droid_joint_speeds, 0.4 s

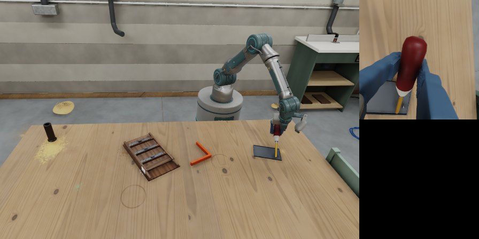R joints -16 36 95 19 65 28, 516 211 840, -30 22 -93, 40 91 9, 32. Torso joints 55. Base. Camera 1516 -536 1654, -82 13 -56, 13 99 3

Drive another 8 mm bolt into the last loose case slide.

[-0.02, -0.02, 0.00, -0.01, 0.03, 0.03, 0.74, 0.000, 0.000, 0.000, 0.000]
